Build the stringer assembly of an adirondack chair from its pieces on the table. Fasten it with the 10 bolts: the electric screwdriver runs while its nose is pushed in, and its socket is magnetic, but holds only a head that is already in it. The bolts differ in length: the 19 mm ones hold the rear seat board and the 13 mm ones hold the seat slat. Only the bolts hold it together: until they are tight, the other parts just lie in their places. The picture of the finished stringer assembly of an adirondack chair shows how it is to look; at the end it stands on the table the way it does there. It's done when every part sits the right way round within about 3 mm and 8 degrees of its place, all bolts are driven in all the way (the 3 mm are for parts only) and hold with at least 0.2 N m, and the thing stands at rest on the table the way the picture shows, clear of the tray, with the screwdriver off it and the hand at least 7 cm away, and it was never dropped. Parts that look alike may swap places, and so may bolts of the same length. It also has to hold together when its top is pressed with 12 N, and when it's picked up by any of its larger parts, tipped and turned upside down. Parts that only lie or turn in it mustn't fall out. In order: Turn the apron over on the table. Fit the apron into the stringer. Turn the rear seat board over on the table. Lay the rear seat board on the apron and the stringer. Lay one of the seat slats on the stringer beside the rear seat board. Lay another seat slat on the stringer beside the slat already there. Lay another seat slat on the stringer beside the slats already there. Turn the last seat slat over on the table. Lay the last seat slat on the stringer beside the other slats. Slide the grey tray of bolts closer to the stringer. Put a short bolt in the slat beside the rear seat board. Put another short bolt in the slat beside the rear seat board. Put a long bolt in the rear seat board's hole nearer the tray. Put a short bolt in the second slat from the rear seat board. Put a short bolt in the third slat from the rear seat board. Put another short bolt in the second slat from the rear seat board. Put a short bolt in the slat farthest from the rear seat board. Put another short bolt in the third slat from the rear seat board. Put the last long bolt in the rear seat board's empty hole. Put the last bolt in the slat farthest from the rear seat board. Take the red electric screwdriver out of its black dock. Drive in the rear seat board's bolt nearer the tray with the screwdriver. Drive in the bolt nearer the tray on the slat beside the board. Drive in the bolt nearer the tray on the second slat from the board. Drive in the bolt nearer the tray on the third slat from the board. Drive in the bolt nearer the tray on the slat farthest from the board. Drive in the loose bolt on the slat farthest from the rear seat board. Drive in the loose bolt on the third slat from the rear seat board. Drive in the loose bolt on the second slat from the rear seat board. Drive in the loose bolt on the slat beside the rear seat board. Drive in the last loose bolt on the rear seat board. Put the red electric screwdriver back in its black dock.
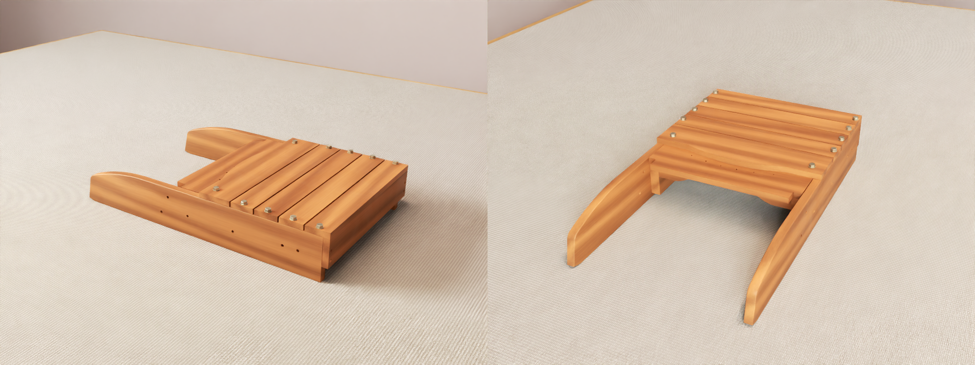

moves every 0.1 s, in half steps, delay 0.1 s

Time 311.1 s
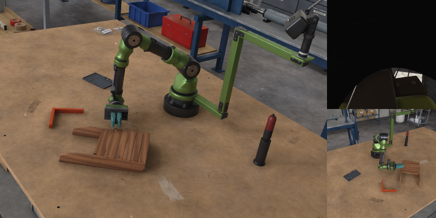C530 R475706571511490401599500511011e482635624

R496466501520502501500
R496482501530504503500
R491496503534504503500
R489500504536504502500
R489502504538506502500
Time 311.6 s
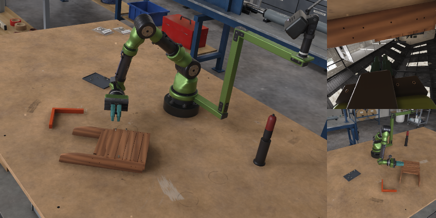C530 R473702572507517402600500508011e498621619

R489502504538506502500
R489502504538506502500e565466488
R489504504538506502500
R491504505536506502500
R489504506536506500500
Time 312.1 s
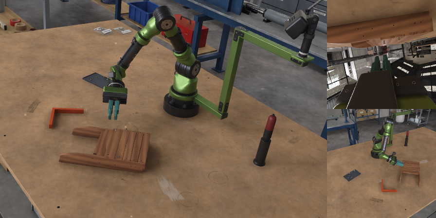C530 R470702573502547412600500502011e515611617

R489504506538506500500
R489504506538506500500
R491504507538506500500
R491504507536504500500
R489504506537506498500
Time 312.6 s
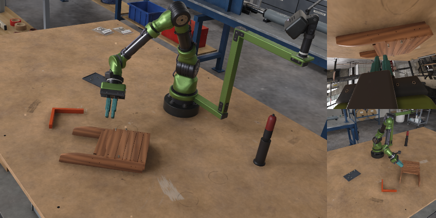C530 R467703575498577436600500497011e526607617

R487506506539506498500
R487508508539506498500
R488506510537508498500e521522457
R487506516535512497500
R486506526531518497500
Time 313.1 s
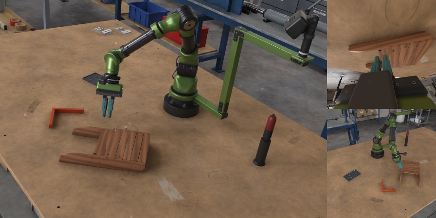C530 R464705578496594467599501490011e532611608

R482504538525524496500
R480500547515530496500
R482500552507536497500
R481500556504538499500
R481500558502538500500
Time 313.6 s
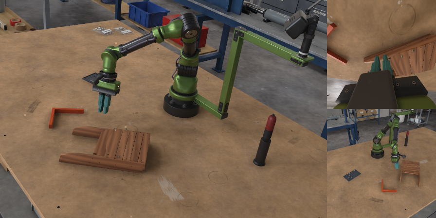C530 R459705589493598481594500465011e532614604

R483502558500538500500
R483502558500538500500
R482502560500538500500
R484502560500538500500
R485500558500538500500
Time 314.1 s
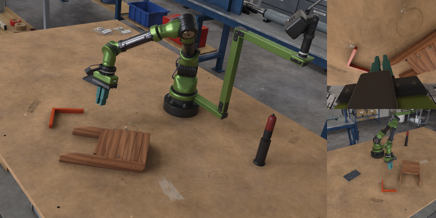C530 R454705607486598485573500431011e530615604

R483500558500536500500
R481502556500536500500
R483504556502538500500
R483504556502538500500
R483502556500538500500
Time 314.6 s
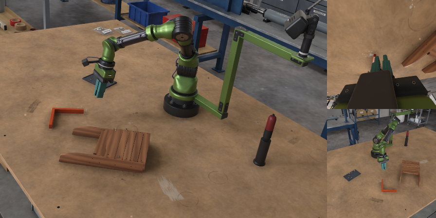C530 R449706623481598491544501410011e526618601

R483500558500538500500
R482502560500538500500
R482502562500538500500
R484502562502538500500
R484502560502536500500
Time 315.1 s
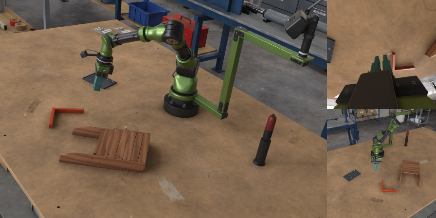C530 R445706639480598498509500400011e517622600

R484502562500536500500
R484500562500538500500
R486500561500538500500
R486500561500538500500
R487500559502538502500
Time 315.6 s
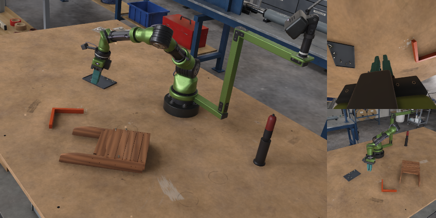C530 R441707654480598505478500403011e506628602

R486500561502536500500
R486502561500536500500
R487502559500538500500
R489508559502538502500
R494518566502538502500
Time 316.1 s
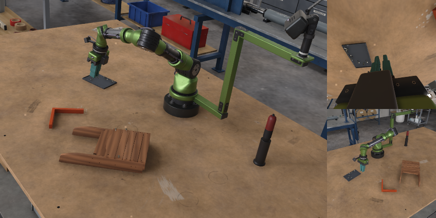C530 R437707672483598513442501418011e494635606

R497532572504536503500
R497546581505534505500
R498554579505530507500
R501552567505524505500
R503540545506516503500
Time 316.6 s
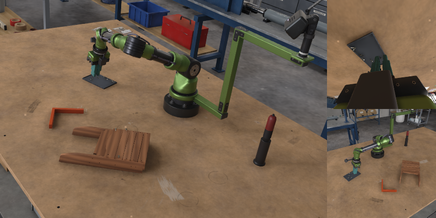C530 R437719692485597521420500439011e481646614

R500518522
R499504506
hold
R500500498
hold
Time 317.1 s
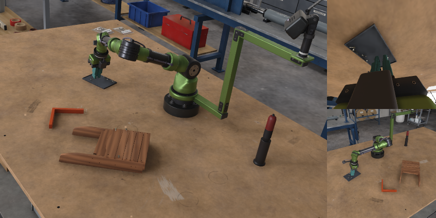C530 R437722695485596523419501442011e480649614

hold
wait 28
R497500504
R485502516
R475504528
R472506536500498500500e476518535
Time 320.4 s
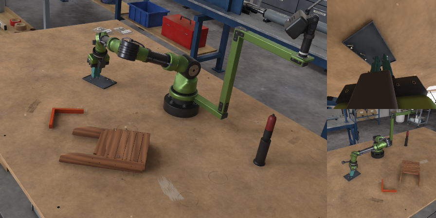C530 R434722698485596523419501442011e477650618

R472510538
R477518531
R484522522
R492516511
R499508504
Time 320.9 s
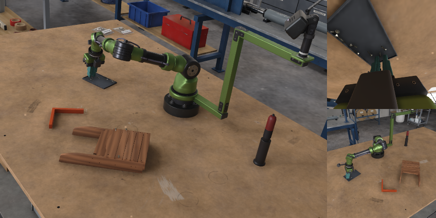C530 R429727705485596522419501441011e473654625

R500504500
R500504500
R500504498
R500504498500500500489
hold
hold
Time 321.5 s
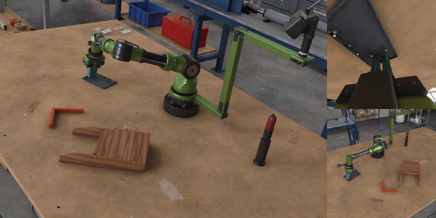C530 R429727705484596523419501441011e473655625

hold
R502506500500500500500
hold
hold
hold
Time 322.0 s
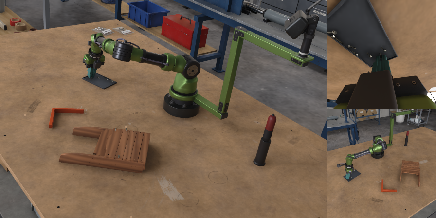C530 R429727705484596522419500441006e473655625

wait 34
R503496492500498498500
R509474471498492498500
R512450451496484497500
R514434437495480495500
R517428430495478495500
R519430420497474495500
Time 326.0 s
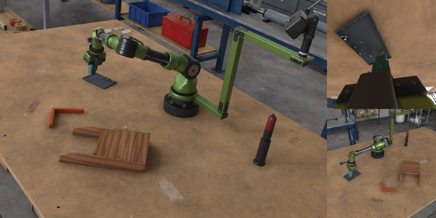C530 R432714692483597517429500430006e481643617

R518440414497470495500
R517456418497466495500
R518472426498462498500
R519488430498462498500
R521498432500462498500
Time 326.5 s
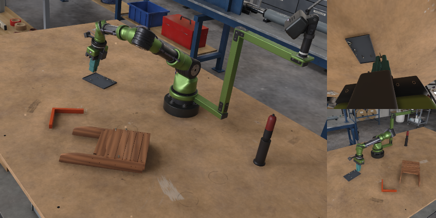C530 R436704672481598511452500412006e497630607

R519502434500462500500
R516500436500462500500
R518500438498462500500
R522500441498462500500
R524500441500462500500
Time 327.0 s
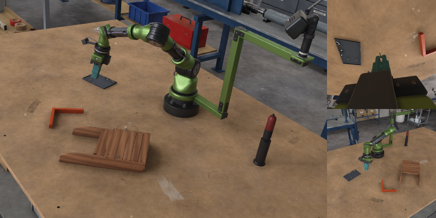C530 R442704653479598503489500401006e510623603

R524500439500462498500e544484491
R524500439500462498500
R524500439500462500500
R524500437498462500500
R524500439498462500500
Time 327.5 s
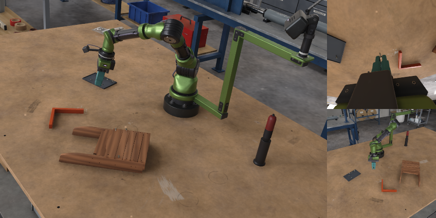C530 R449704636480598495525501403006e522618602

R524500439500462500500
R526498437500462500500
R526498437500462500500
R526500437500462500500
R528502438500462498500
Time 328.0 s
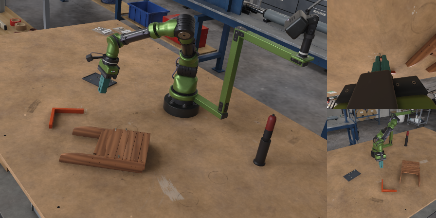C530 R455704621482598489555501417006e532614604

R530502440498462498500
R530500440498462500500
R528500438500462500500
R528500438500462500500
R530500440500462500500
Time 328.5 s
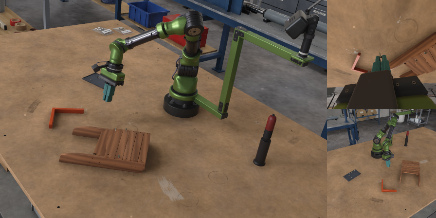C530 R462704604488598484581501441006e538611607

R528498440498462500500
R528498440498462500500
R530500442500462500500e504492513
R530500442500462500500e496486524
R529498444498462500500e487482528
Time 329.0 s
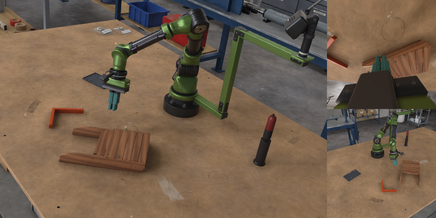C530 R470704588494598481597501474006e540609610

R529496448494464499500
R530498452488466500500
R531498458480470501500
R525496472472478500500
R519492485466486499500
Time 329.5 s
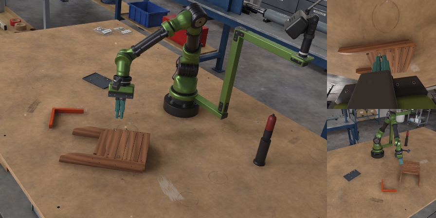C530 R479703575502594466600500507006e537605617

R515492492464492496500
R515492496462494494500
R515494496462494494500
R515494496462494496500
R514494498462494496500
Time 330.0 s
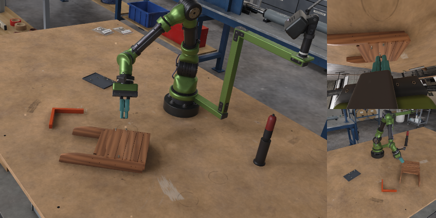C530 R483701573508579439599500513006e531603625

R514496498462492494500
R514496498462492494500
R514496498462494494500
R512496498463494492500
R512496498463494492500
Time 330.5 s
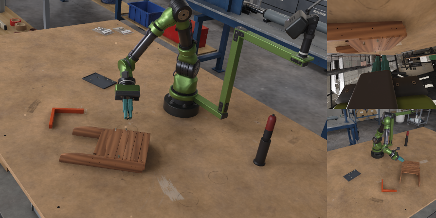C530 R487700573516552416598500519006e520607621

R512496500463494492500
R512496502463494492500
R514498500463492492500
R514498500463492492500
R512498500463494490500
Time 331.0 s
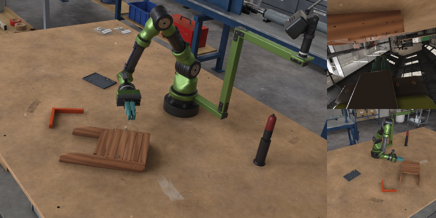C530 R491699573525515404597500525006e501617619

R510508500467494491500
R508532499475496494500
R506546501485498495500
R504538501
R504522501
